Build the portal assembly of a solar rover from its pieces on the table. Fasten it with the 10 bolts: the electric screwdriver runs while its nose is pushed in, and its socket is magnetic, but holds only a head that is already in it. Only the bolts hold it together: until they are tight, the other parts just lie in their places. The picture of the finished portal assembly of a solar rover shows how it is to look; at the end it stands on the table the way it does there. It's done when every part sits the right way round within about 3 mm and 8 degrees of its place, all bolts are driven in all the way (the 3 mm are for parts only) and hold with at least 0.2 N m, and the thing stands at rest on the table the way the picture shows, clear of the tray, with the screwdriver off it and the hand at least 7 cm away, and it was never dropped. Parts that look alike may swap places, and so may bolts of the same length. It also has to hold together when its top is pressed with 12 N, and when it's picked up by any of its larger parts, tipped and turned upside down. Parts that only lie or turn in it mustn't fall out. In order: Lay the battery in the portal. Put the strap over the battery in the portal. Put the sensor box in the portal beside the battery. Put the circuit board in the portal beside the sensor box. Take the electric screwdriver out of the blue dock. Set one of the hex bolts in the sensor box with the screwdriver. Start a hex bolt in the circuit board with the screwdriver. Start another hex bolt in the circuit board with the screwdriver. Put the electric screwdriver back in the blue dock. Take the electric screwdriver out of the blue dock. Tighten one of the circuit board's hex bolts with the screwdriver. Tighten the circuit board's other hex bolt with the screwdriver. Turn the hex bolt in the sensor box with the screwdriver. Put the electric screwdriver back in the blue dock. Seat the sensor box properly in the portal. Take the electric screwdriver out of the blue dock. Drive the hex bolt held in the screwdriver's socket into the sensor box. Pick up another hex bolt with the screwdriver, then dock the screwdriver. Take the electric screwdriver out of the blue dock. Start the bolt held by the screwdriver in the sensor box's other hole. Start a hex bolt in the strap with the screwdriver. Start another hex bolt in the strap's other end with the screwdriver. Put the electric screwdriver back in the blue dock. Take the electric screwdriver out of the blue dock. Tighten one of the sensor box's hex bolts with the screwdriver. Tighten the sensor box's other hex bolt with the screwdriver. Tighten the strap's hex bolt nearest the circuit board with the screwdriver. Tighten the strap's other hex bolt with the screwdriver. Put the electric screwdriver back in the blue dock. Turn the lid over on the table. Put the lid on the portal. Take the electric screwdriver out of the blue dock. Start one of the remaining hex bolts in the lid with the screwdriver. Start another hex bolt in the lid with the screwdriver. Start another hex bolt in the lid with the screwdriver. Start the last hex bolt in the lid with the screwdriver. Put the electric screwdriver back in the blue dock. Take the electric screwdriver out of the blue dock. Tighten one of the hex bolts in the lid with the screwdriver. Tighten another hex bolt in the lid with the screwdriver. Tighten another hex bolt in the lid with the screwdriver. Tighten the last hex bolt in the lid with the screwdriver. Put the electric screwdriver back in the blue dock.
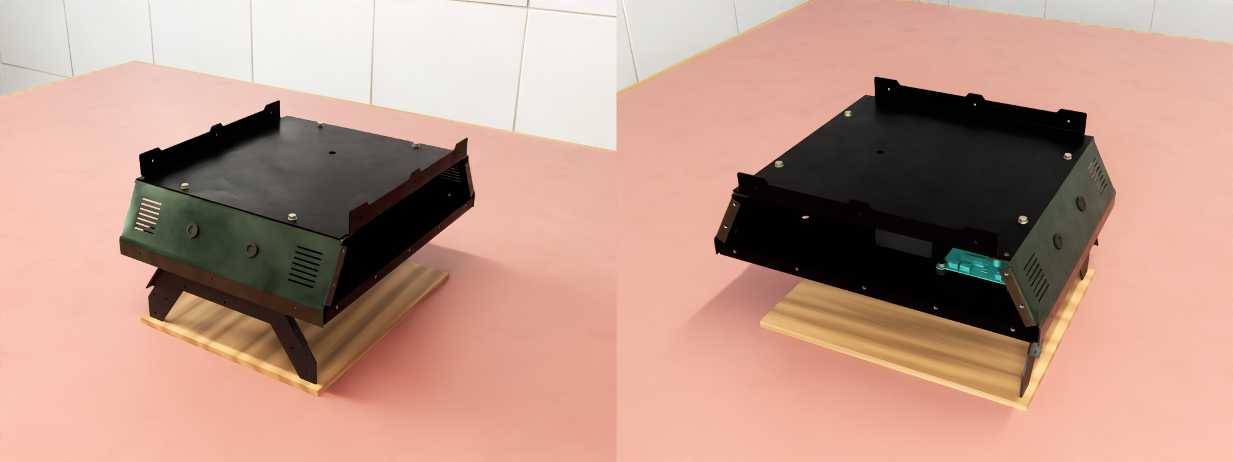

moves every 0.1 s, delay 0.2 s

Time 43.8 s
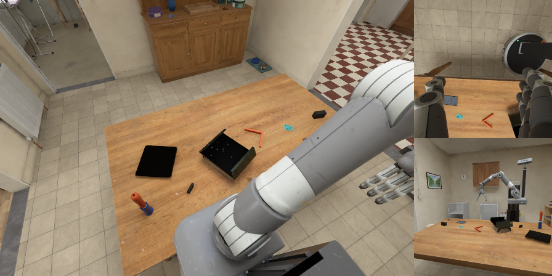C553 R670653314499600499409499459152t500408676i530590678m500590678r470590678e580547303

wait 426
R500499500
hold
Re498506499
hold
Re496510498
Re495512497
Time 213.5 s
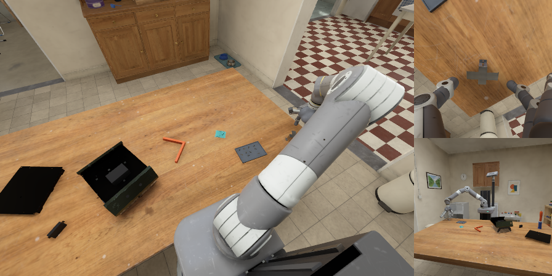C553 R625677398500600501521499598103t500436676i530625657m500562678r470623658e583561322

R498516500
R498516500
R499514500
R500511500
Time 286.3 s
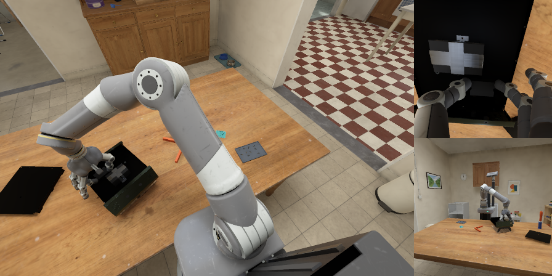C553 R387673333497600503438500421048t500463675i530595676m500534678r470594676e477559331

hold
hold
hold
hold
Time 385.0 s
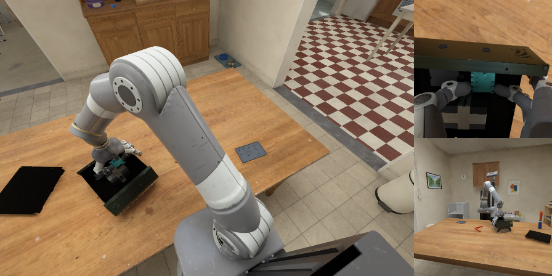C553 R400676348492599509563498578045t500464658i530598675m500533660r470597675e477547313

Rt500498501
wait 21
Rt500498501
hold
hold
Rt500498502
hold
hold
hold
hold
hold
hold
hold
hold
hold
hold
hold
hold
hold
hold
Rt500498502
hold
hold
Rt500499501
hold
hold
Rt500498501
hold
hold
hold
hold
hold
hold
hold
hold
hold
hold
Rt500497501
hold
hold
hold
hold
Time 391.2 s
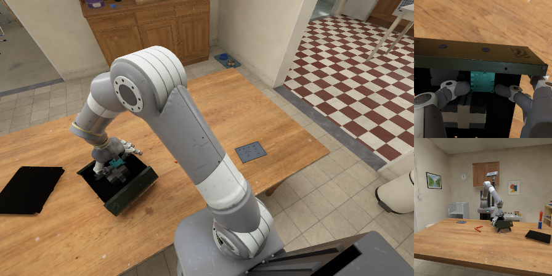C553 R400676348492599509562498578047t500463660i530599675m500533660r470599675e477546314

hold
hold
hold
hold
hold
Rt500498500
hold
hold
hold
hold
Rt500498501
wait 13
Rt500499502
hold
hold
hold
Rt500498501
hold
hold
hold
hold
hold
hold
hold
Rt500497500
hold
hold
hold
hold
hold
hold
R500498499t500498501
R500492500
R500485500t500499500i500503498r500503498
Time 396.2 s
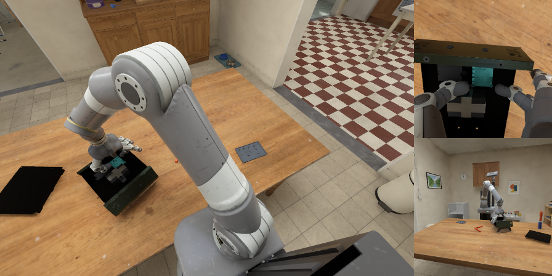C553 R401669348492599509562498578048t500462659i530608670m500533660r470607670e480544312

R501463501i500509493r500508494
R500468501i500506495r500504496
R499478500r500502498
R499488500r500503497
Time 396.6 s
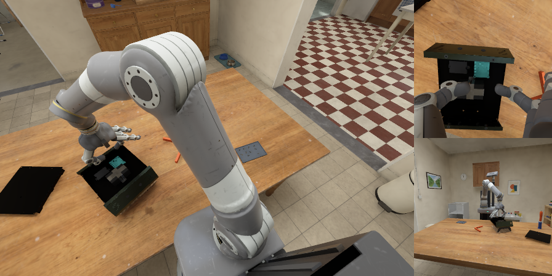C553 R401652348492599510563498578046t500464658i530623658m500533660r470623658e486539308

Ri500503497
R500499500
hold
hold
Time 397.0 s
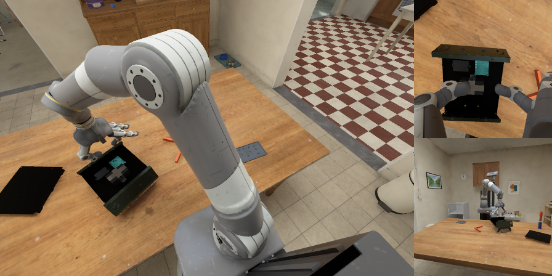C553 R401648348492599509563498578046t500464658i530622659m500533660r470622659e488538306

hold
R501500502 B500500497
R503500505500501500500 B499500490
R506500509500502500500 B499500483
R509500512500503501500 B499500476
R510500513500503501500 B499500469
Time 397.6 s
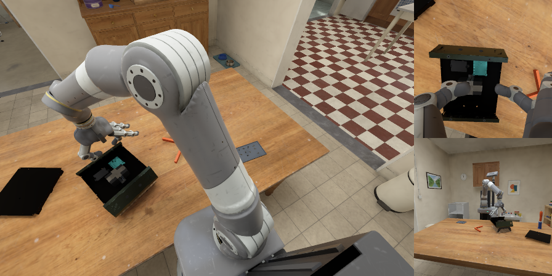C553 R401648349492599509563497578046t500464658i530622659m500533660r470622659e488538306

R510500513499503500500 B498500463
R509500512499503500500 B498500458
R509500512500503500500 B497500452
R510500512500503500500 B497500446
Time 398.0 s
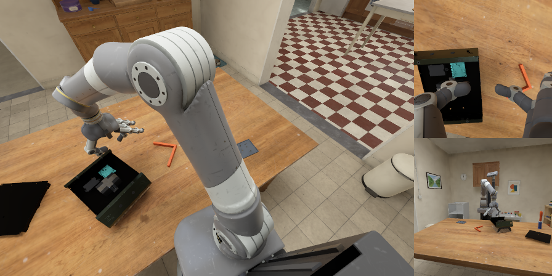C553 R405648355492599509566498575046t500464658i530622659m500533660r470622659e490537307

R510500511500502500500 B497500440
R509500511500502500500 B497500436
R508500509500502500500 B496500432
R507499508500502500500 B496500429
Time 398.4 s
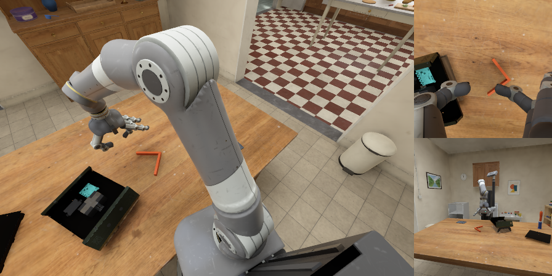C553 R409648360493599509569498572046t500464658i530622659m500533660r470622659e491537308

R506499507500502500500 B496500426
R505500506500502500500 B496500422
R506500505 B496500420
R505500505500501500500 B496500419
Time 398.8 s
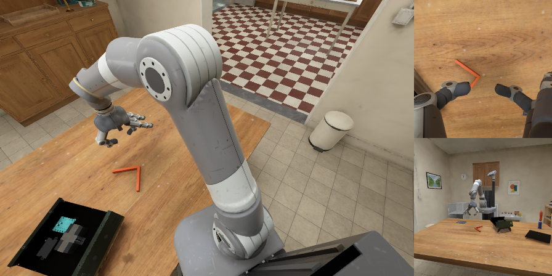C553 R412648364493599510572498570046t500464658i530622659m500533660r470622659e492537309

R503500504 B496500418
R502500502 B495500418
R502500501501501500500 B495500418
B496500418
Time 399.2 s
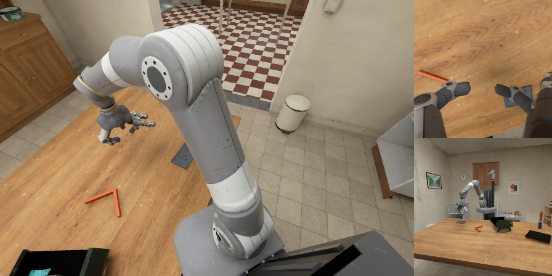C553 R414648366493599510573498569046t500464658i530622659m500533660r470622659e493537310

R500500500500500500500 B496500419
R499500500 B496500422
R498499497500499500500 B496500425
R496499495 B496500427
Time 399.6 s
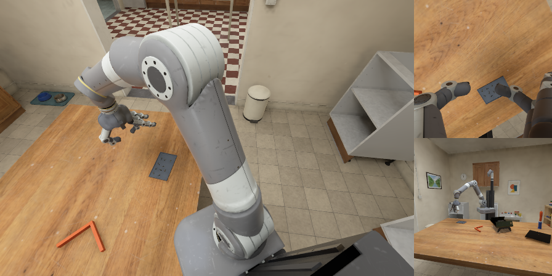C553 R415648366494599510573498568046t500464658i530622659m500533660r470622659e493537309

R495500495500499500500 B496500431
R495500494500498500500 B496500435
R494500492500498500500 B497500440
R493500491500498500500 B497500446
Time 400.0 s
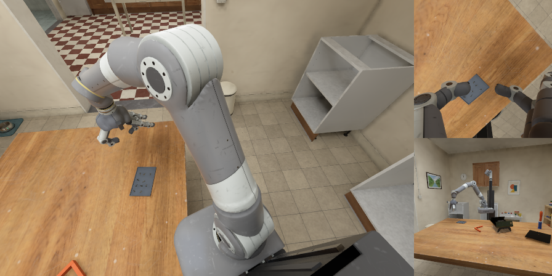C553 R413648365493599510572498569046t500464658i530622659m500533660r470622659e492537309

R492500490500498500500 B497500451
R492500490500498500500 B497500456
R492500490500497500500 B498500463
R491500489500497500500 B498500469
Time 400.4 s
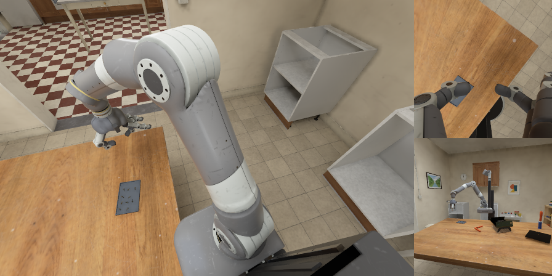C553 R410648361493599509570498571046t500464658i530622659m500533660r470622659e491537308

R490500487501497500500 B499500475
R491500487501497500500 B499500482
R491500487500497500500 B499500490
R490500486500497500500
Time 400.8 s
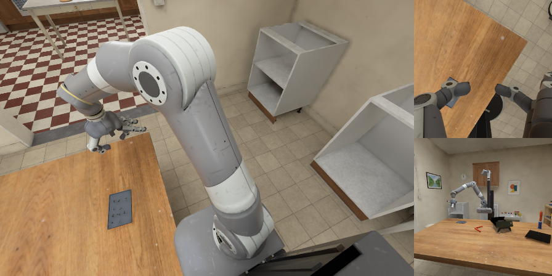C553 R406648356493599510567498574046t500464658i530622659m500533660r470622659e490537307

R491499487500498500500 B494500499
R493500491500498500500 B484500500
R497499493 B472500499
R500498497 B461500498
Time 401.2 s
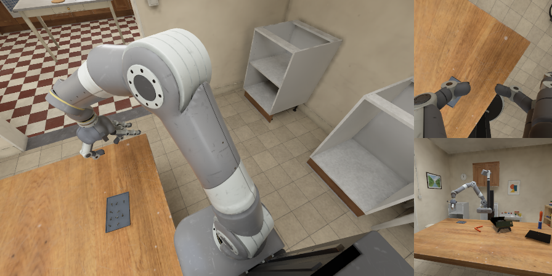C553 R402648350492599509564498577046t500464658i530622659m500533660r470622659e488537305

B452500497
R502499501 B446500497
B441500497
B437500497
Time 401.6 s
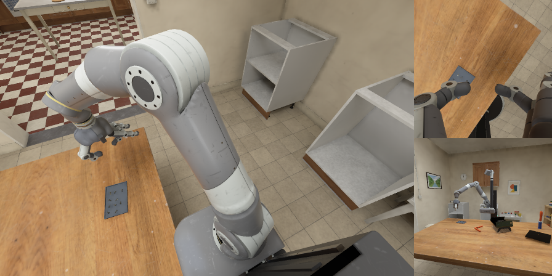C553 R401648349492599509563498578046t500464658i530622659m500533660r470622659e489538303

B436500497
B438500497
R499500500 B441500498
B447500498
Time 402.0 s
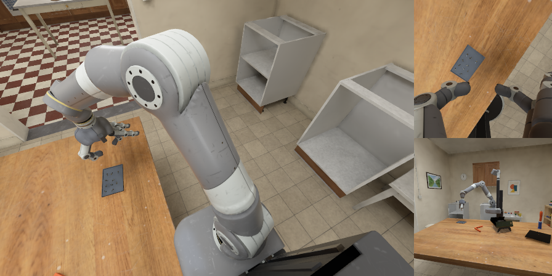C553 R401648349492599509563498578046t500464658i530622659m500533660r470622659e488537306

R500500499 B455500499
R499501500 B464500499
R499501500 B474500499
B486500500
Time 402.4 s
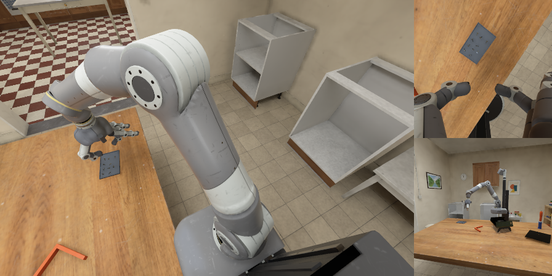C553 R401648349492599510563498578046t500464658i530622659m500533660r470622659e487537306

B496500502
R497501498499499500500 B500500507
R495500493 B501500514
R493499487500498500500 B501500521
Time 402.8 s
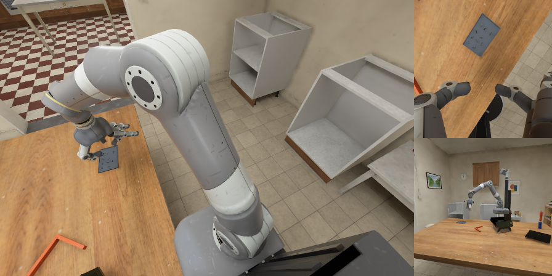C553 R401648349492599510563498578046t500464658i530622659m500533660r470622659e487537306

R491500486500497500500 B502500527
R491500487500497500500 B502500533
R492500488500497500500 B502500539
R493499487501497500500 B502500545
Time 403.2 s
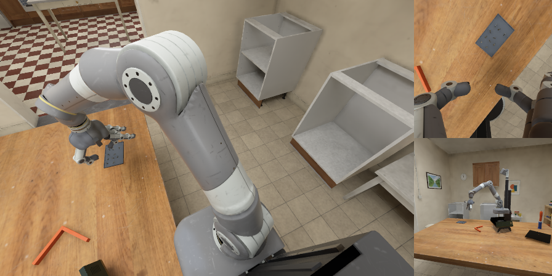C553 R398648344492599508560498580046t500464658i530622659m500533660r470622659e486538305

R493499488501497500500e499501500 B503500550
R494500488500497500500 B503500555
R494501490 B503500560
R494500488500498500500 B503500564
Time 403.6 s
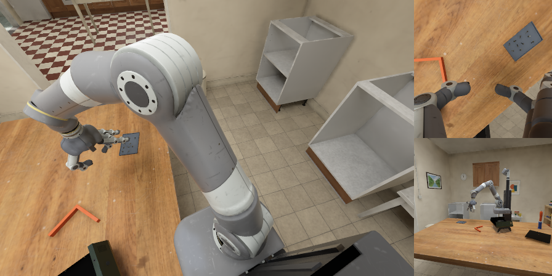C553 R394648339491599509556498583046t500464658i530622659m500533660r470622659e485538304

R494500489500498500500 B504501568
R496500491500498500500 B504501572
R497500492500498500500 B504501575
R497500492 B504501577
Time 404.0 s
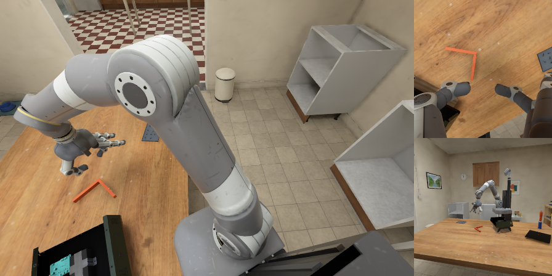C553 R392648334491599508554498584046t500464658i530622659m500533660r470622659e484538304

R497500494500499500500 B504501579
R498500495 B504501581
R498499495500499501500 B505501582
R499499497 B505501582
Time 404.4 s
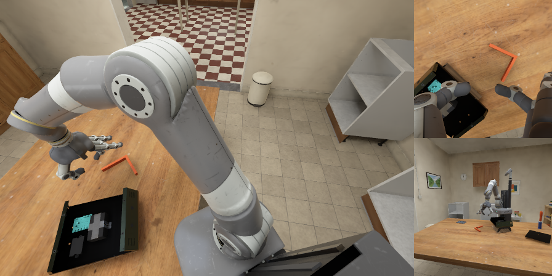C553 R390648330491599508552498585046t500464658i530622659m500533660r470622659e483539303

R500500499500499500500 B504501582
B504501582
R500500500 B504501580
R501500503500501500500 B504501578
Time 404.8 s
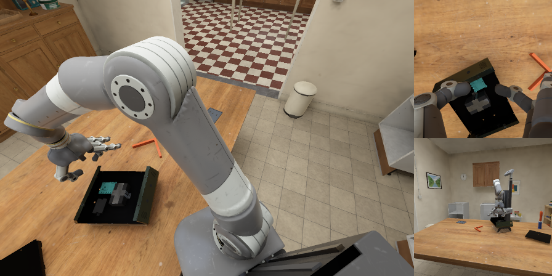C553 R389648329491599508551498586046t500464658i530622659m500533660r470622659e483538302

R502500504 B503501576
R503499504 B503501573
R503499505500501500500 B504501570
R503500507500502500500 B504501566
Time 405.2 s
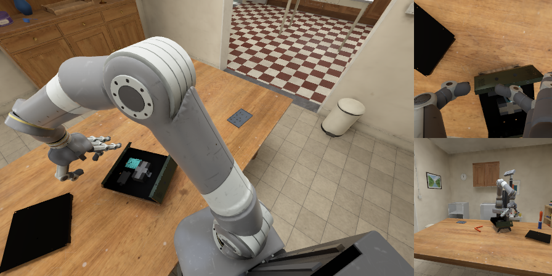C553 R390648330491599508551498586046t500464658i530622659m500533660r470622659e483539303

R504501509500502500500 B503501561
R505500509500502501500 B502501556
R505499509500502501500 B502501552
R506499510500502500500 B502501547
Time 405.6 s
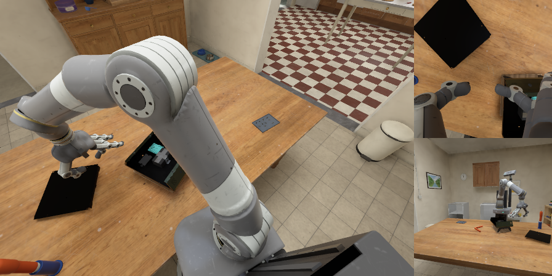C553 R391648333492599508553498585046t500464658i530622659m500533660r470622659e484538303

R506500511500502500500 B502501540
R507500512500502500500 B501501534
R507499513500503500500 B501501529
R507499512500503500500 B501501523
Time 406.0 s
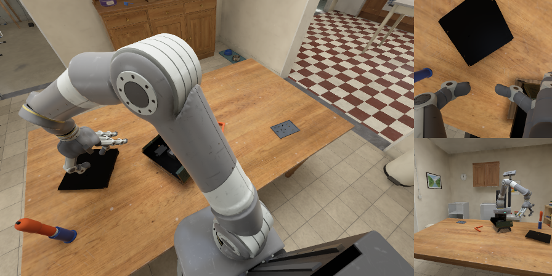C553 R394648337491599508556498583046t500464658i530622659m500533660r470622659e485538304

R508500513500503500500 B501501515
R509500514500503500500 B500501508
R509500514500503500500
R508500512500502500500
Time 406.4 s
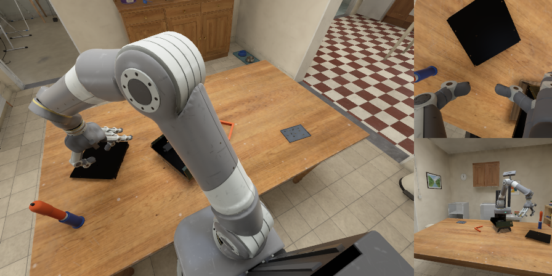C553 R397648343492599509560498580046t500464658i530622659m500533660r470622659e486538305

R505500508500501500500
R503500505500501500500
hold
hold
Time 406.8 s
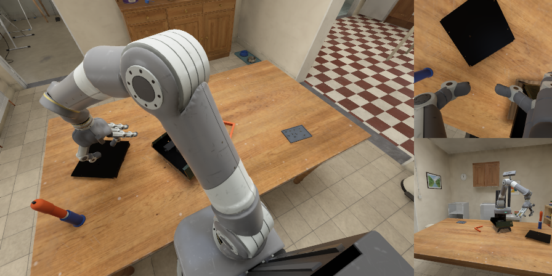C553 R400648348492599509562498578046t500464658i530622659m500533660r470622659e487538306

R501499500
hold
R500500500
hold
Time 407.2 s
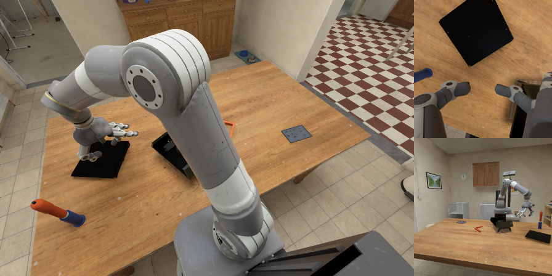C553 R401647348492599509563498578046t500464658i530622659m500533660r470622659e488538306

R500500500 B500500500
R501499500
hold
hold
hold
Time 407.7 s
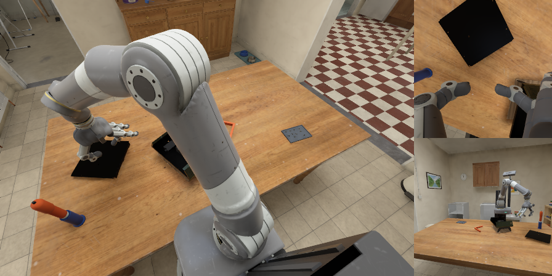C553 R401647348492599509563498578046t500464658i530622659m500533660r470622659e488537306

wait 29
Rm500501501
Rt500492508i500498501m500508507r500498501
Rt500474518i500490507m500527517r500490507
Rt500456518i500481513m500539517r500480513
Rt500458511i500476513m500541510r500476513
Rt500468501
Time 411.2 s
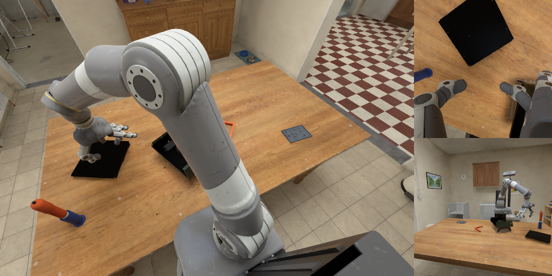C553 R401647348492599509563498578081t500448672i530612668m500552674r470612667e488537306

hold
Rt500493498i500498500m500507499r500498500
hold
Rm500503499
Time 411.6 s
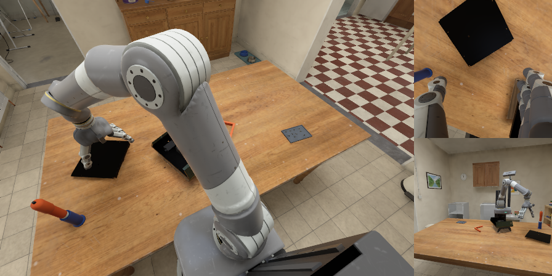C553 R401647348492599509563498578152t500409677i530591678m500586679r470591678e488537306

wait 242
Rt500501500i500499500r500499500
R499496498501499501500t500505500i500495500m500496500r500495500
R498491496502497503500t500505500i500494500m500495500r500494500
R498484493503494506500t500511500i500489500m500489500r500489500
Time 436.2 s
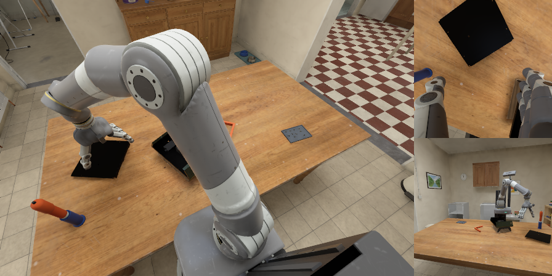C553 R401647348492599509562498578152t500408676i530590678m500590678r470590678e488537306

R499479491504491508500t500510500i500489500m500489500r500489500
R498475488506489509500t500509499i500489499m500490499r500489499
R496473487506489511500t500507499i500490499m500490499r500489499
R495476486506488512500t500506500i500489500m500490500r500489500
